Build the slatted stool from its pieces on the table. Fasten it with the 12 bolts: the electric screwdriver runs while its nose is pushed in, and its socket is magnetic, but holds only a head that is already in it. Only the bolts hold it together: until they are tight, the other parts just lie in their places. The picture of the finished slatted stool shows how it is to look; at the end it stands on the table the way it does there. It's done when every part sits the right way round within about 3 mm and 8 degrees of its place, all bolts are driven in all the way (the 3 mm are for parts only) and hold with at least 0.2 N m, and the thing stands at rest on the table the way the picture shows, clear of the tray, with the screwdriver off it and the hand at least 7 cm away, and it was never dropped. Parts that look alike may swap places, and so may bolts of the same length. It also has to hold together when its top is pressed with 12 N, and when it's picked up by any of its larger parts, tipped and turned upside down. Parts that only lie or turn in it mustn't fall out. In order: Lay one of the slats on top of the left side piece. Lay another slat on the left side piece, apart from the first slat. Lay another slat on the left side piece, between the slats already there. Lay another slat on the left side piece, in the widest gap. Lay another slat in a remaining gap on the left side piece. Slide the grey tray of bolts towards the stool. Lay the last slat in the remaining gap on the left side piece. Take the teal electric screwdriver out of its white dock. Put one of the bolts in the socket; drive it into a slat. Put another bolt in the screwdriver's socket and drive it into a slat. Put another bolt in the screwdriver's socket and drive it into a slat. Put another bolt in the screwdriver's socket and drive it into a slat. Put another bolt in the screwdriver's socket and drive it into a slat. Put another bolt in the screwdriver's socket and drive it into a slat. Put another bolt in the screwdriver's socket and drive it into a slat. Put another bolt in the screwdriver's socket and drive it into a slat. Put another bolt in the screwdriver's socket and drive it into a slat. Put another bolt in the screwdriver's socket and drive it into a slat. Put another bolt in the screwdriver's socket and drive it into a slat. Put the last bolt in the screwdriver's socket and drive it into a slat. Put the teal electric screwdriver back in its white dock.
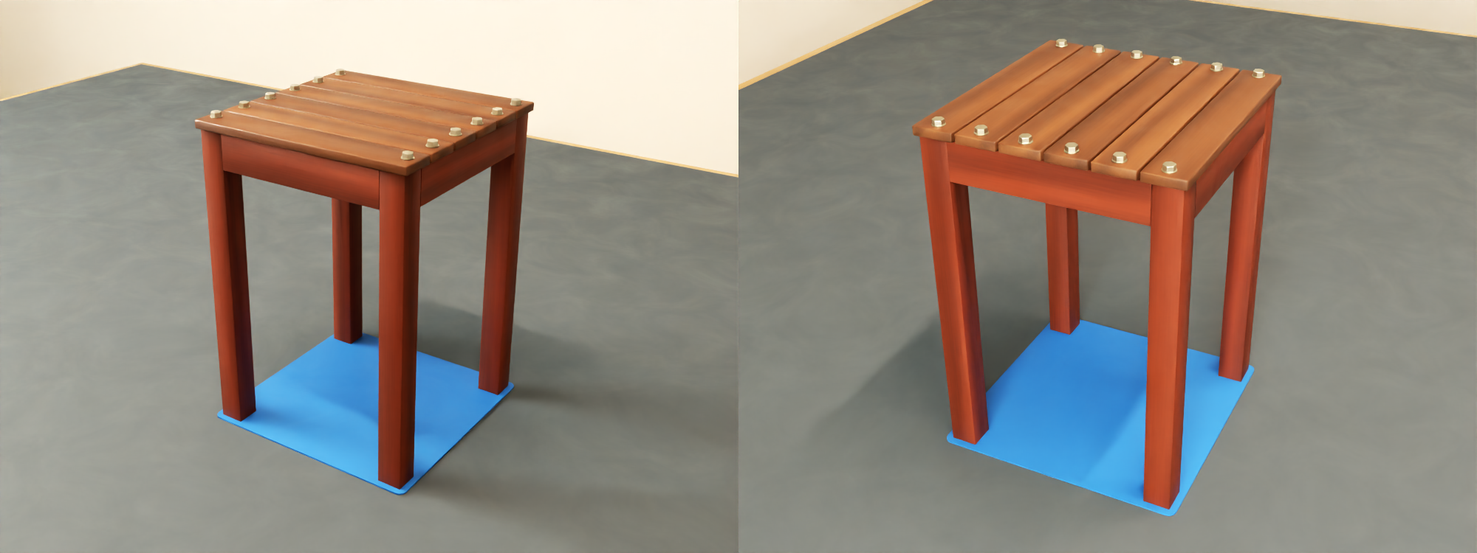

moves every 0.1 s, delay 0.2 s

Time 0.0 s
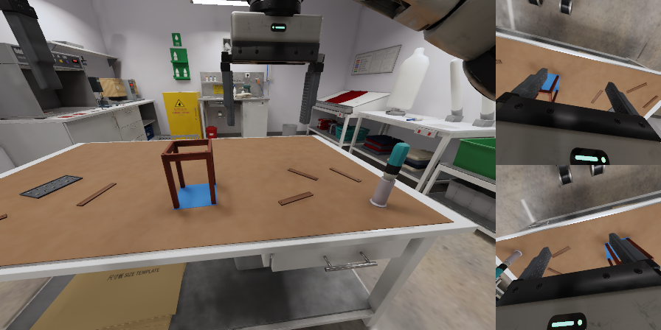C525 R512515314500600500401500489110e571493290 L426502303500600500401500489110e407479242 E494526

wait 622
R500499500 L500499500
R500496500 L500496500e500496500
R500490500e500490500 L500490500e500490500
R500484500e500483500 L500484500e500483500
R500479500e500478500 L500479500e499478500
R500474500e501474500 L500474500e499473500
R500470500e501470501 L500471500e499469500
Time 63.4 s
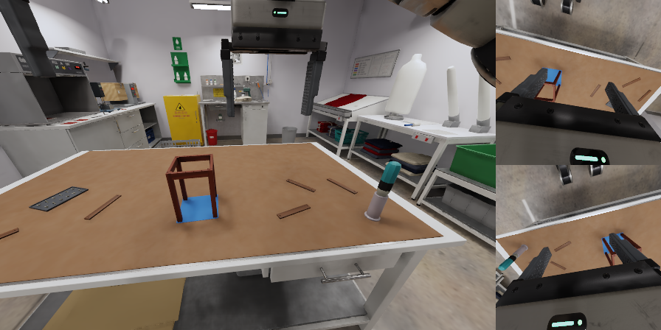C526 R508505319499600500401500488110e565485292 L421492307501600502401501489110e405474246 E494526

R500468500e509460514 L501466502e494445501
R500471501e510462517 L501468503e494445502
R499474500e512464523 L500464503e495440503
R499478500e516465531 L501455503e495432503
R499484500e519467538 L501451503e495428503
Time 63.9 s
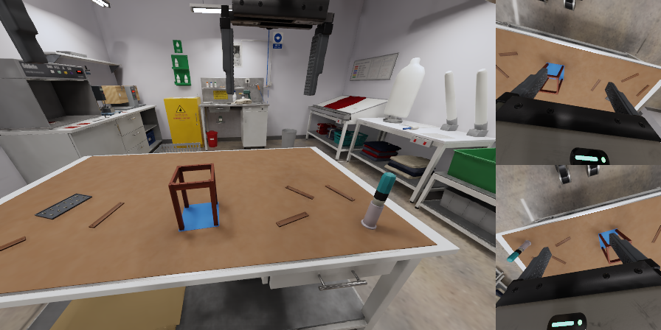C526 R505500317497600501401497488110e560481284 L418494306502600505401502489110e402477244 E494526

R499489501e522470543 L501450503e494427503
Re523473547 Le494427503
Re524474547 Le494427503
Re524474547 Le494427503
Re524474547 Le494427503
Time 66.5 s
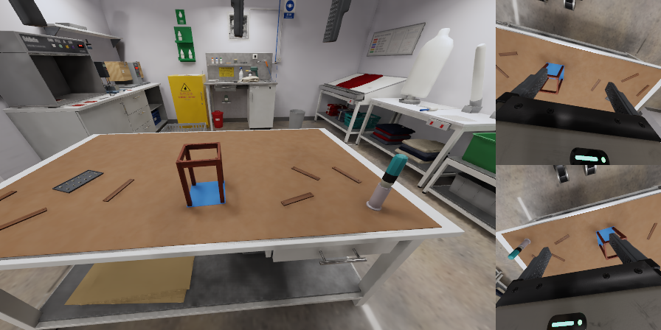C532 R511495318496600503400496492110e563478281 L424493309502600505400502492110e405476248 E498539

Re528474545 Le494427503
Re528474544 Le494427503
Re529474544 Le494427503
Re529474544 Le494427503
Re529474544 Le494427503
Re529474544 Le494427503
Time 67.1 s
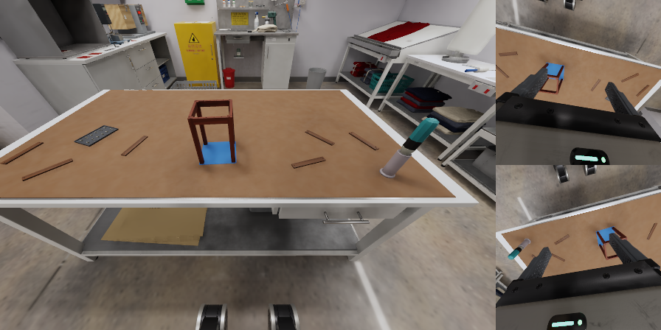C544 R516488317496600503400496498110e565471277 L428486314502600505400502498110e406470255 E500544

Re529474544 Le494427503
Re529474544 Le494427503
Re529474544 Le494427503
Re529474544 Le494427503
Re529474544 Le494427503
Re529474544 Le494427503
Re529474544 Le494427503
Re529474544 Le494427503
Re529474544 Le494427503
Re529474544 Le494427503
Re529474544 Le494427503
Re529474544 Le494427503
Re529474544 Le494427503
Re529474544 Le494427503
Re529474544 Le494427503
Re529474544 Le494427503
Re529474544 Le494427503
Re529474544 Le494427503
Re529474544 Le494427503
Re529474544 Le494427503
Re529474544 Le494427503
Re529474544 Le494427503
Re529474544 Le494427503
Re529474544 Le494427503
Re529474544 Le494427503
Re529474544 Le494427503
Re529474544 Le494427503
Re529474544 Le494427503
Re529474544 Le494427503
Re529474544 Le494427503
Re529474544 Le494427503
Re529474544 Le494427503
Re529474544 Le494427503
Re529474544 Le494427503
Re529474544 Le494427503
Re529474544 Le494427503
Re529474544 Le494427503
Re529474544 Le494427503
Re529474544 Le494427503
Re529474544 Le494427503
Re529474544 Le494427503
Re529474544 Le494427503
Re529474544 Le494427503
Re529474544 Le494427503
Re529474544 Le494427503
Re529474544 Le494427503
Re529474544 Le494427503
Re529474544 Le494427503
Re529474544 Le494427503
Re529474544 Le494427503
Re529474544 Le494427503
Re529474544 Le494427503
Re529474544 Le494427503
Re529474544 Le494427503
Re529474544 Le494427503
Re529474544 Le494427503
Re529474544 Le494427503
Re529474544 Le494427503
Re529474544 Le494427503
Re529474544 Le494427503
Re529474544 Le494427503
Re529474544 Le494427503
Re529474544 Le494427503
Re529474544 Le494427503
Re529474544 Le494427503
Re529474544 Le494427503
Re529474544 Le494427503
Re529474544 Le494427503
Re529474544 Le494427503
Re529474544 Le494427503
Re529474544 Le494427503
Re529474544 L502451503e495427504 B500500497
R502494501496501496500e532474543 L504451505494501502500e495429508 B500500489
R507494500496502496500e536474542 L510450508494502502500e495432515 B500500478
R512495499497504495500e541474540 L516452512495504502500e496434521 B500500468
R517496497497505495500e546475539 L522454515496506502500e496437526 B500500459
R517496497496505496500e546475538 L528455518496508502500e497440532 B500500450
R514496497496504496500e543476539 L534457521497510501500e497443537 B500500442
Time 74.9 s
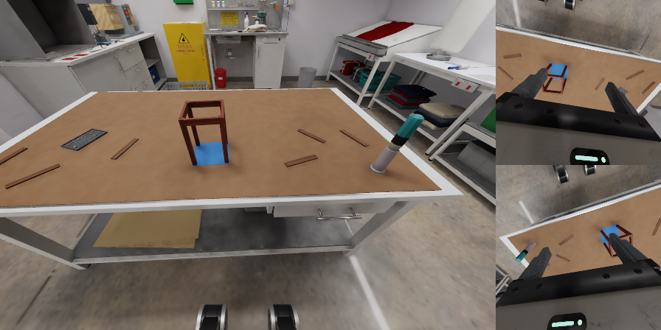C544 R522488316497600504400496505110e572471272 L431486317502600505400502501110e408470259 E500544

R512496497496504496500e542476539 L538459523497511501500e497446541 B500500435
R511496497496503496500e541476539 L538464522495511502500e497447542 B500500429
R510496497496503495500e540476539 L538469522494511502500e496449543 B500500425
R508495498497503495500e538476539 L541470523495512502500e497450546 B500500422
R506495499e537476541 L537473521e496450544 B500500420
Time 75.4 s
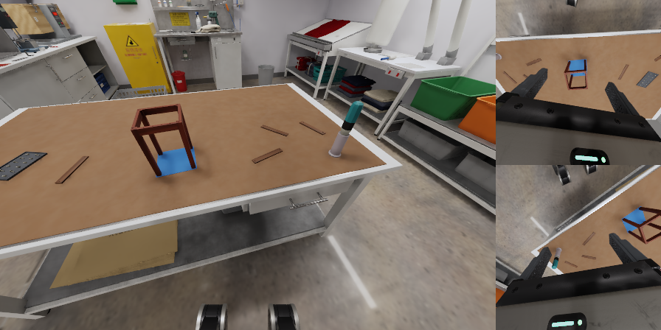C544 R539489313496600503401496516110e586472265 L443486320504600508400503508110e416472266 E500544

R506495499497502496500e538477541 L535475520492510503500e496450543 B500500419
Re536477542 Le496450543 B500500419
R501496499e534477543 Le496450543 B500500421
R500496500e533477543 L534475520e496450542 B500500425
R498496501496500496500e531477545 L532474519492509503500e496448540 B500500430
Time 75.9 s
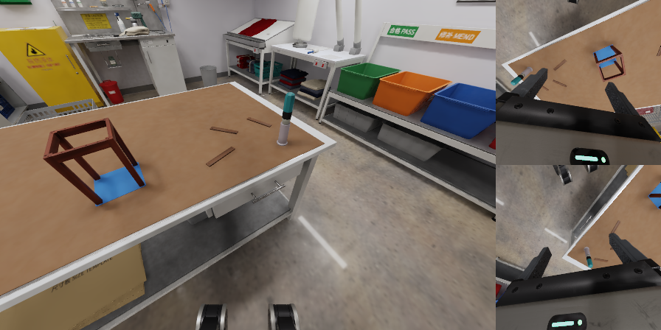C544 R537487313497600503402496519110e582470264 L441482323505599510401504511110e412470269 E500544

R495496501496499496500e528477546 L529473518492508503500e496447538 B500500436
R491496503496498496500e525477548 L526472517491507504500e496445535 B500500443
R488496504496497496500e523476549 L521471515491506504500e495442531 B500500451
R488496504497497496500e522476549 L516469513490504504500e495440527 B500500459
R487496504497496495500e521476550 L511467510490503504500e495437522 B500500469
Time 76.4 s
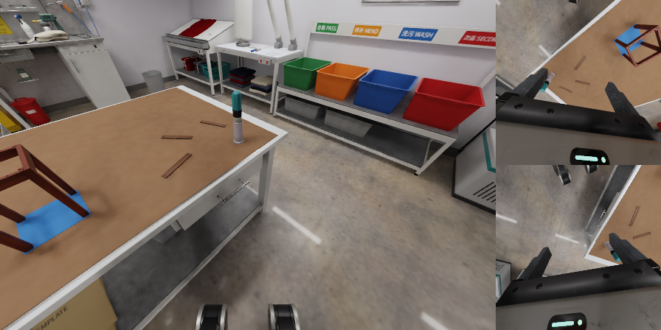C544 R531488318496600503401496515110e577471272 L438484325505599510400504509110e409471268 E500544

R485496504497496495500e519476550 L505466507489501505500e495434517 B500500479
R483496504496496496500e517475550 L498464504489499505500e494431511 B500500489
R483496504496495496500e517475550 L492462501488497505500e494428505 B495500497
R486496504497496495500e519475549 L488462497488495505500e492427500 B483500500
R490495501497497495500e522475548 L485461494e491426497 B467500500
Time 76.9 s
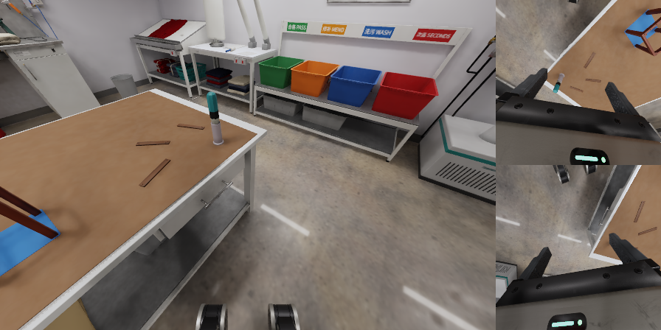C544 R520486315496600503400496503110e568469272 L434481316505599510400504505110e407468256 E500544

R494494498e526474546 L485460491e491426496 B454500500
Re529475545 Le492425495 B447500499
Re530475545 Le492424495 B447500499
Re529475546 Le493424495 B453500499
Re529475546 Le493424494 B465500500
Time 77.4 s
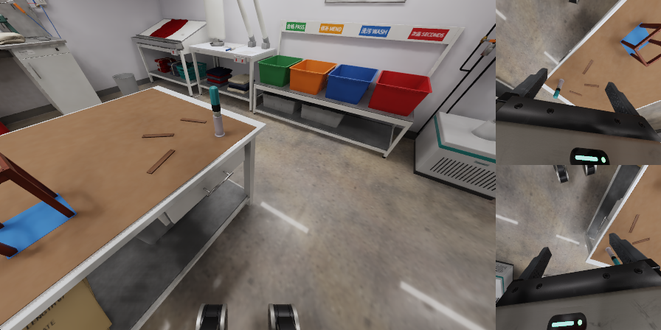C544 R519489314496600503400496499110e568472269 L436484314505599510400504505110e409472252 E500544

Re528475546 L484463496488494505500e493423493 B481500500
Re528475546 Le493423493 B495500502
R495497505496499495500e526475547 L482464496e491424492 B501500509
R490497504496498495500e522475548 L477463491487492505500e488425489 B502500519
R485496502496497495500e518474549 L470462484488491505500e483426484 B500500530
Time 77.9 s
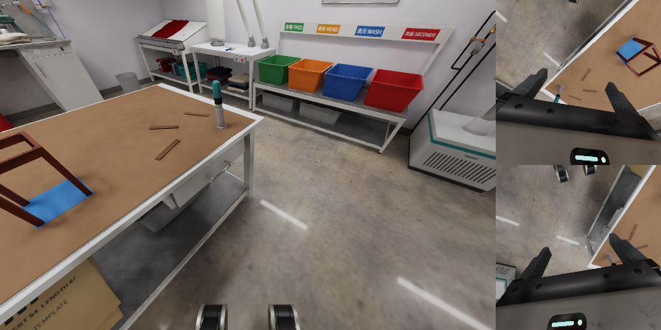C544 R518489320496600503400496499110e566473279 L434485319505599510400504504110e407472260 E500544

R483495503496496495500e516473548 L464462480488489505500e479427479 B499500539
R482496501497495496500e513475545 L476476484487492504500e474441492 B499500548
R484499504498496497500e510479538 L488494494487495504500e473456502 B500500556
R486501505498496497500e506483531 L488496494490496503500e472467499 B500500564
R486499501499496498500e503485523 L488497490494497502500e471478497 B500500570
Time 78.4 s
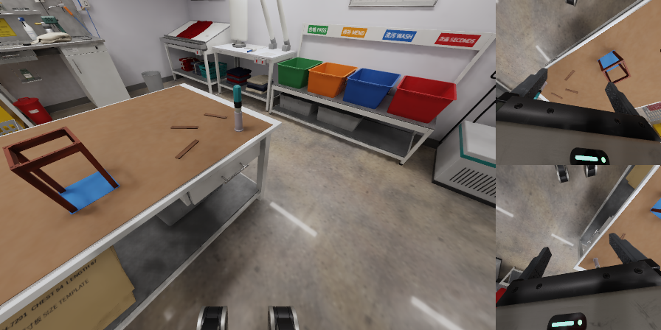C543 R504495323498600501401498486110e559476291 L418483310501600505401502485110e405466247 E500544

R487499499500497499500e501488517 L489498489497497501500e473486495 B500500574
R490500501500498500500e500492511 L492499493499497500500e481491494 B500500578
R493500502500498500500 L495500496 B500500580
R494500500500498500500 L495500495500498500500 B500500581
B500500581
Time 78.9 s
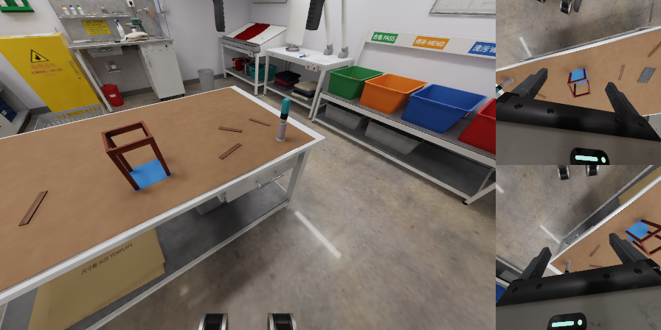C544 R500507321500600500402500481110e556484297 L415494303500600500402500480110e398473238 E500544

L499498499 B500500579
R502499500 L502499501 B500500576
R504499500500501500500 L503499503500501500500 B500500572
R506499499500502500500 L505500504500502500500 B500500566
R508500499500502500500 L507500506500503500500 B500500559
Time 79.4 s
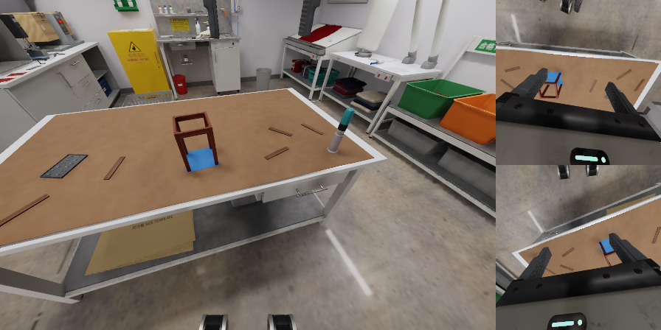C544 R495506320500600500402500478110e555484295 L411494300501600500402501478110e396473239 E500544

R510500500500503500500 L509499507500503501500e504499510 B500500552
R511500500500503501500 L511499509500503501500 B500500543
R512500499500503500500 L512500510500503500500 B500500534
R515500498500504500500 L513500511500504500500 B500500524
R516500498500505500500 L514500511500504500500 B500500514
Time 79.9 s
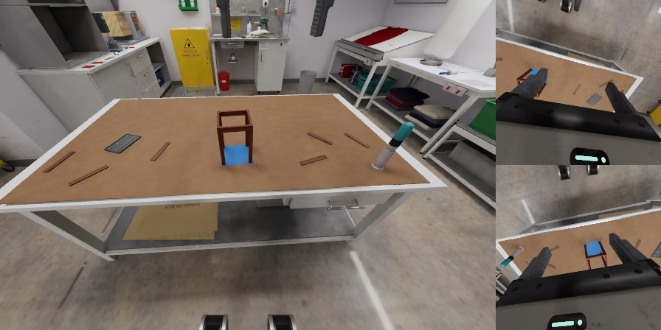C544 R511508321500600500401500487110e569486293 L425495309500600500401500487110e405473248 E500544

R516500498500505500500 L515500512500505500500e509500514 B502500505
R515500498500504500500 L515500511500504500500 B510500500
R511500499500503500500 L511500508500503500500 B523500499
R506500501 L506501506 B537500500
R502501502 L502502505 B549500500
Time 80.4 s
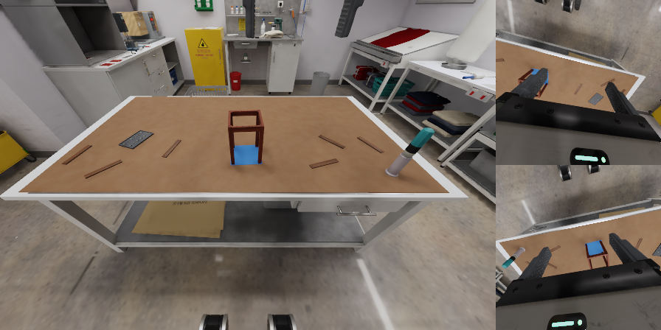C544 R522508321500600501400500498110e579486293 L435495319500600500400500498110e411472262 E500544

R501501502499500500500 B557500500
B561500500
B562500501
B560500501
B555500500
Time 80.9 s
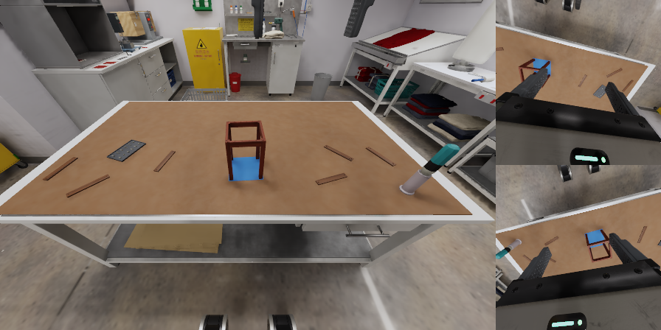C544 R520507329500600500400500501110e576486298 L433494329500600500400500501110e407472270 E500544

B546500500
B534500500
B521500500
hold
hold
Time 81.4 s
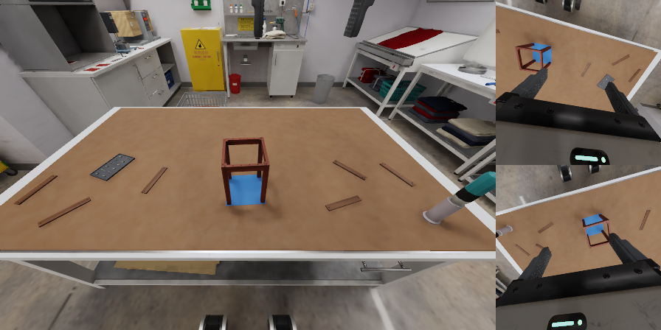C544 R520510324500600500400500500110e576489293 L433498323500600500400500499110e408475263 E500544

hold
hold
hold
L500500501
hold
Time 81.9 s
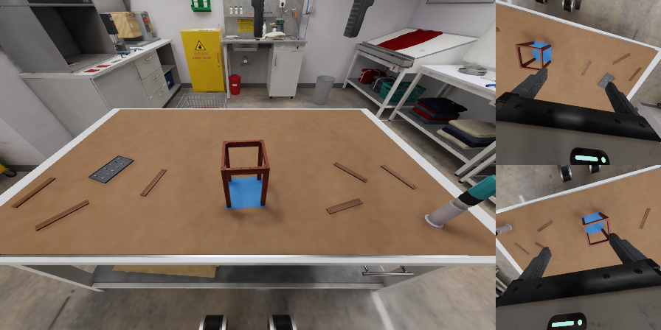C544 R520508320500600500400500500110e576487290 L433495319500600500400500499110e408473259 E500544

hold
hold
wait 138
L498499500501498498500
L497497500503496496500
L495495500505493494500
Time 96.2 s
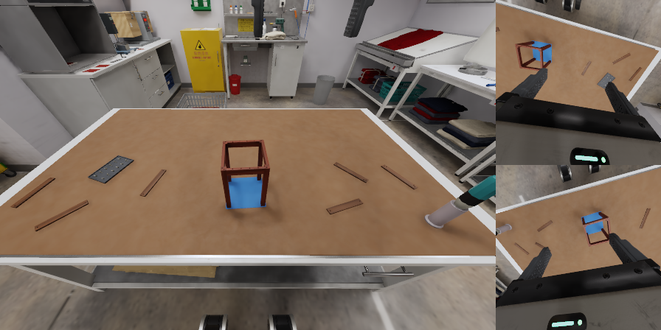C544 R520508320500600500400500500110e576487289 L433495318501600501400501498110e408473258 E500544

L493494500506491493500
L492493500507489491500
L491491499508488488500e486504482
L489488499508486485500
L488486499509484482500
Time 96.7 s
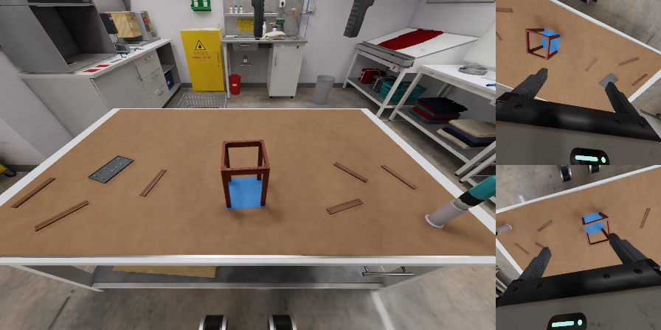C544 R520508320500600500400500500110e576487289 L429492318515598514403518482110e402475252 E500544

L487485500509482479500e478513478
L486483499509481476500
L486480498509481473500e477520476
L484478497508481470500
L482477497507482467500e477528477
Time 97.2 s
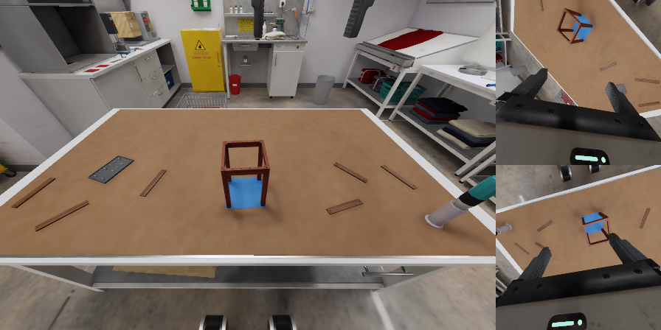C544 R520509320500600500400500500110e576487289 L422483318544581539429558459110e390483240 E500544

L479476497506483464500
L476477497504485462500e478537483
L472483498502487462500e480539486
L469491501500489465500
L468503505499491470500e485540496
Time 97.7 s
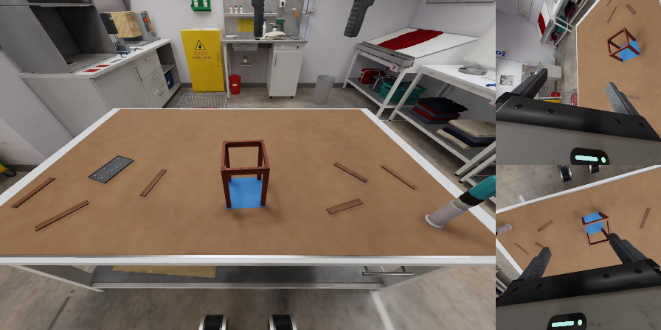C544 R520508320500600500400500500110e576487289 L410471316569537562495588453110e378501230 E500544

L467517512497493476500e488537499
L470529517495494483500e491533504
L476540521493495490500e494529508
L482547524492496495500
L488549525492498498500e497522512
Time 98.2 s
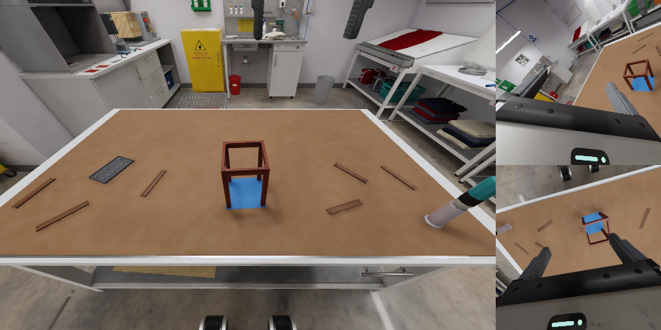C544 R519508318500600500400500500110e576486287 L392484323570514570537577448110e371520229 E500544

L494551526492499500500
L501551526491500501500e500518516
L509551527491502502500e501519521
Re500500500 L515549527491504504500e502515523
L520547526492504506500
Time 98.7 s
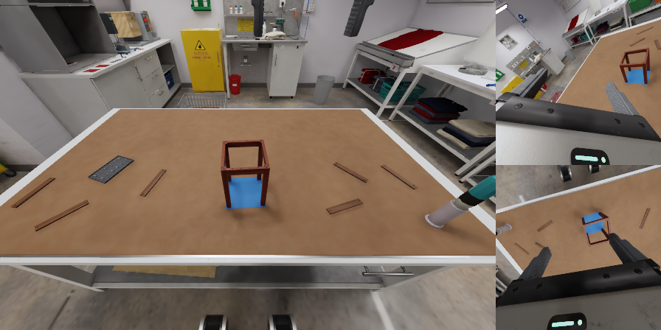C544 R520508320500600500400500499110e577486290 L392509337570523568537569438110e372531239 E500544

L527546527491506508500e505508528
Re500499500 L532545527491507509500e506503529
L531541522492507510500e506501525
L530535518493507511500e507499525
L530532515494507513500e508495525
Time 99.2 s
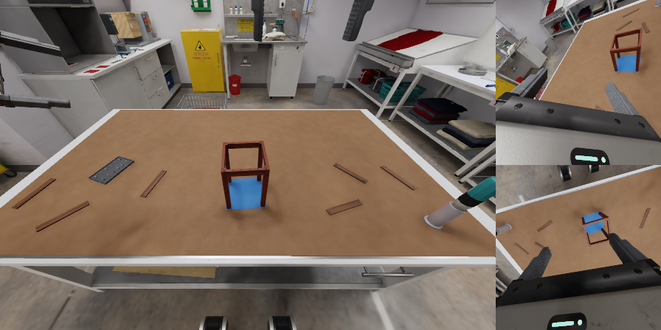C544 R519509317500600500400500500110e576487287 L406532348572542555520563425110e373535251 E500544

Re499502500 L529530512494508514500e509492524
L526526508493509515500e510489524
Re498502499 L521521504493510516500e511487523
L517519501493510516500e511483521
L511515498493510517500e512482519
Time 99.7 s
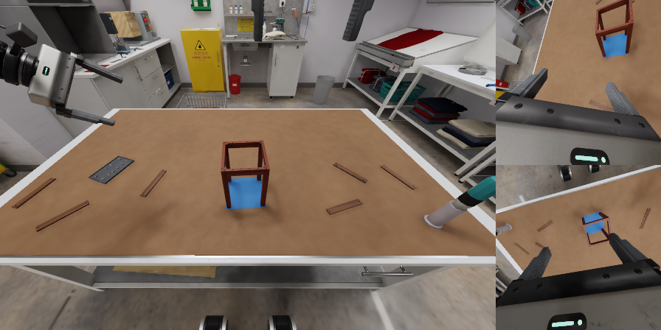C544 R519508317500600500400500500110e576486287 L420547354565566537491555417110e378530264 E500544

L507510497492509517500e512479518
Re500500500 L501507495492508517500e512479515
L497503494493507517500e512477512
L492500493493506517500e512479510
L490495494494504517500e512477509
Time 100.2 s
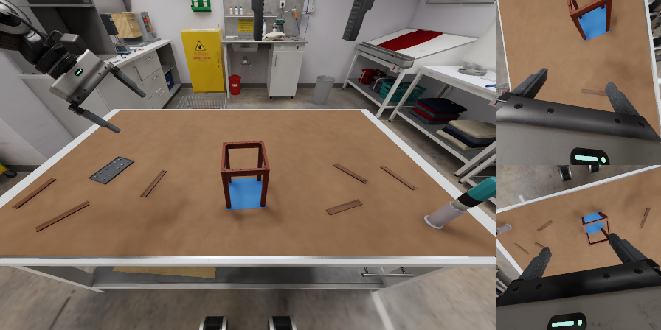C544 R519509317500600500400500500110e575487287 L423552352545588517462536415110e385520273 E500544

L488494494494503516500e511478506
L487491494495502515500
L486490494495501514500e510481503
L486490494496501512500
L487489494497500510500e508484500
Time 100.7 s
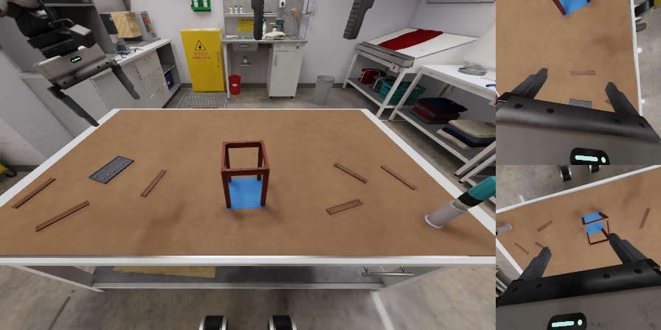C544 R519508317500600500400500500110e576486287 L416548349519598505451514414110e390508276 E500544

L488490495497500509500
L490490496497500508500
L492492496498499506500e505489500
L494494497499499505500
L497495498
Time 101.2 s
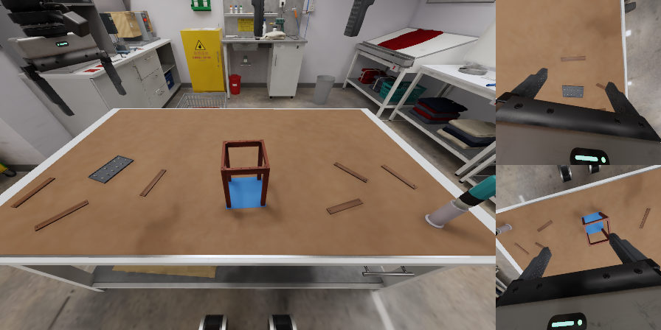C544 R520508320500600500400500500110e576487289 L411543348503600500450502413110e395502278 E500544

L499498499
L499500500500500501500
hold
L500500500
hold
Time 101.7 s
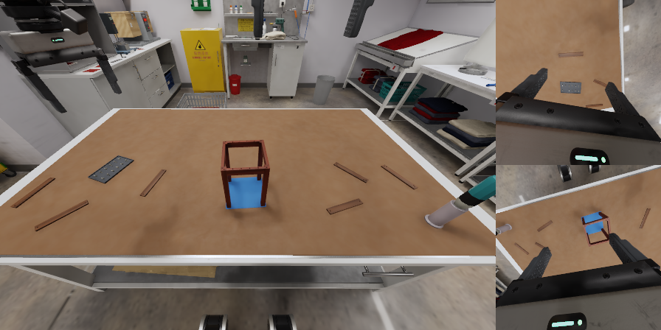C544 R520508320500600500400500500110e576487289 L410542347500600500450500413110e395501278 E500544

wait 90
L500500500500494500500
L500500500500480500500
L500499500500469500500
L500499500500465500500
L500500500500464500500
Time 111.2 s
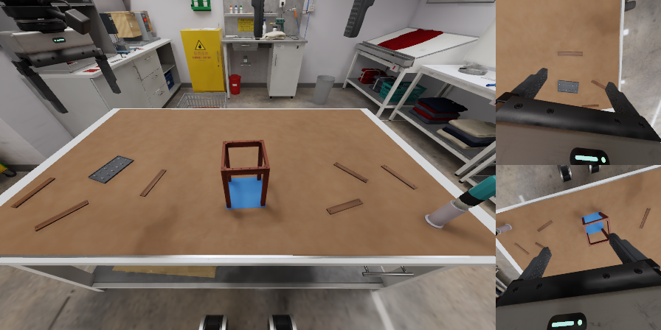C544 R520508320500600500400500500110e576487289 L410542347500600500474500404110e395500278 E500544

L500500500500464499500e502495499
L500502501500468499496
L500507501500480500500
L499515502500489500497
L498525504500490500500
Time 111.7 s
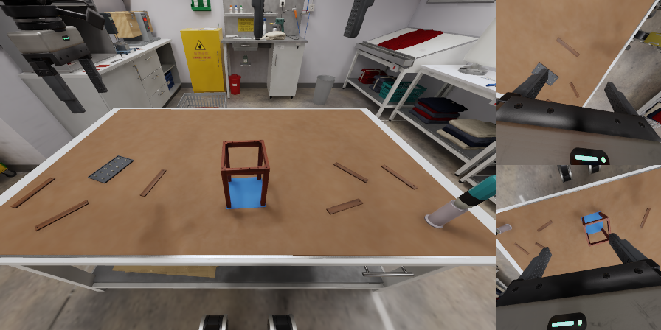C544 R520508320500600500400500500110e576487289 L410543348500600500530500405106e396499278 E500544

L498534505500487500497
L498541506500484500500
L497545507500482500497e495520507
L497547509500482500500
L498547509500482500497
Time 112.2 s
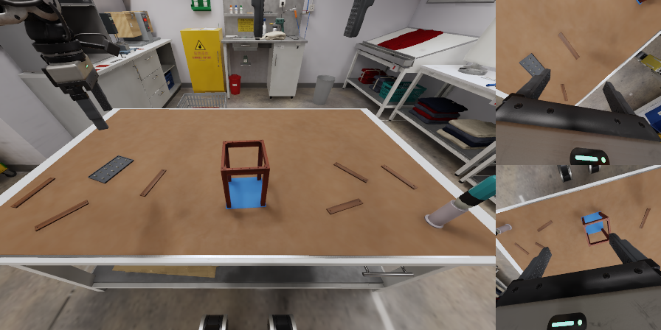C544 R520508320500600500400500500110e576487289 L409559350500600500551500414097e394507280 E500544

L498546509500481500500
L498545509501481500497
L497545509501481500500e503524510
L497546509500481500497
L496546509500481500500
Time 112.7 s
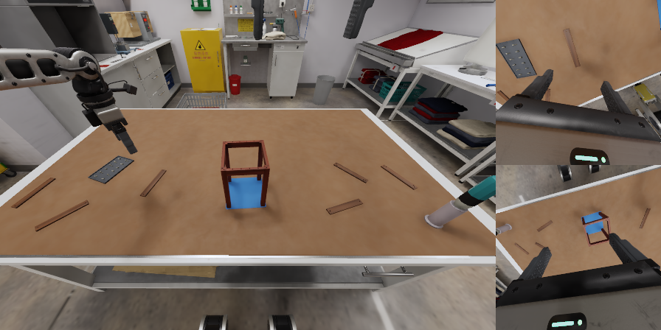C544 R520509320500600500400500500110e576487289 L407587355500600500580499440091e395518286 E500544

L496545509501482500497
L497544508501483500500
L498540507500485501497
L499532506500487501500
L500522504501491500497
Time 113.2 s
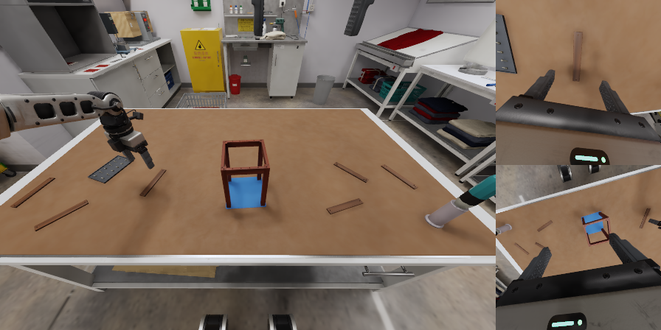C544 R520508320500600500400500500110e576487289 L406608359501600500594499466082e401530292 E500544

L500510502
L500502501500499500497
hold
L500500500500500500497
hold
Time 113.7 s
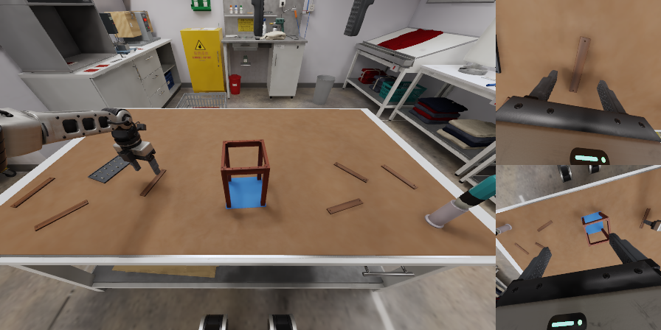C544 R520508320500600500400500500110e576487289 L406616361500600500597500477076e403534294 E500544

L500500500500500500497
hold
L500500500500500500497
hold
L500500500500500500497
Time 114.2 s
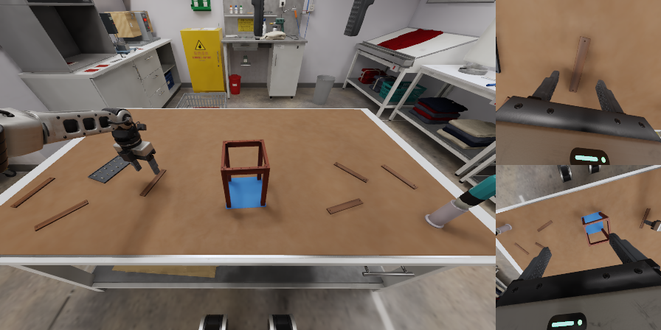C544 R520508320500600500400500500110e576487289 L406616361500600500597500477067e403534294 E500544

hold
L500500500500500500497
hold
L500500500500500500497
hold
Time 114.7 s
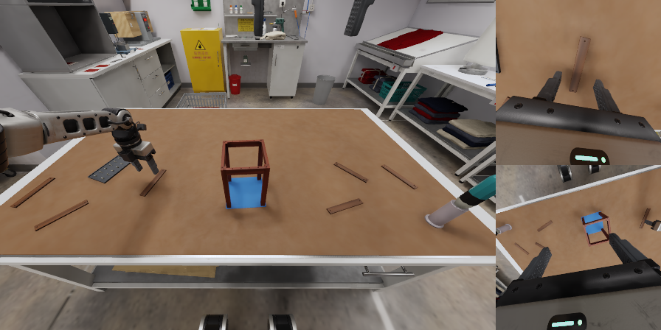C544 R520508320500600500400500500110e576487289 L406616361500600500597500477061e403534294 E500544

L500500500500500500497
hold
L500500500500500500497
hold
L500500500500500500497
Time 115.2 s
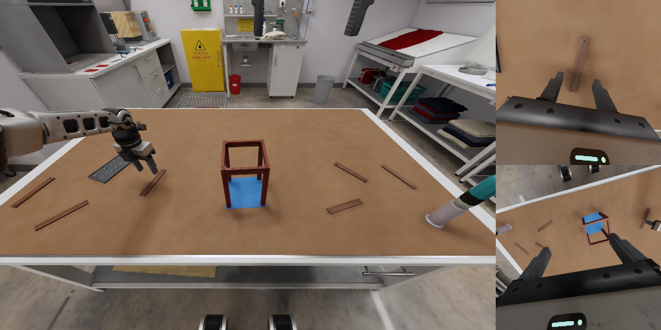C544 R520508320500600500400500500110e576487289 L406616361500600500597500477052e403534294 E500544

hold
L500500500500500500497
hold
hold
hold
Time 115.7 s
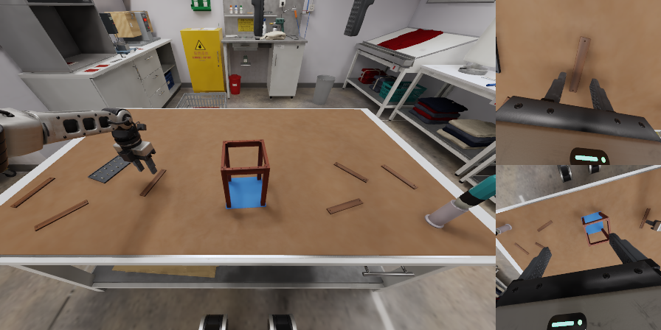C544 R520508320500600500400500500110e576487289 L406616361500600500597500477046e403534294 E500544

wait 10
L500505500
L500518500
L500532500
L499537499
L499529498
L499514498501499500500
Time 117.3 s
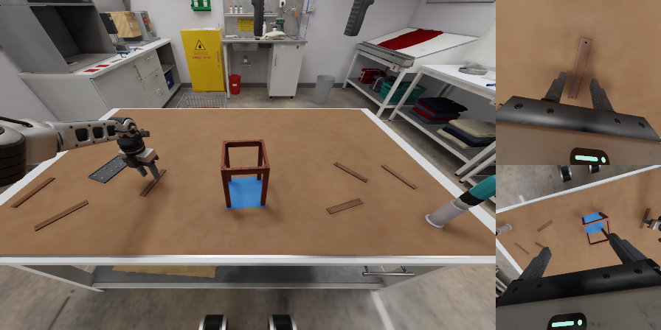C544 R520508320500600500400500500110e576487289 L405627361500600499597500477046e407542295 E500544

hold
L500500500
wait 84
L500500500500500500497
hold
hold
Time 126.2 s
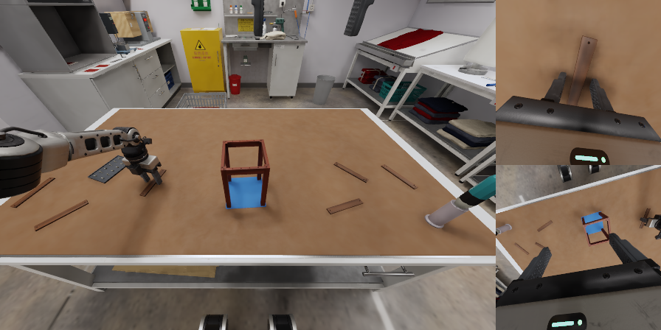C544 R520508320500600500400500500110e576487289 L405631360500600500597500478046e407544295 E500544

L500500500500500500497
hold
L500500500500500500497
hold
L500500500500500500497
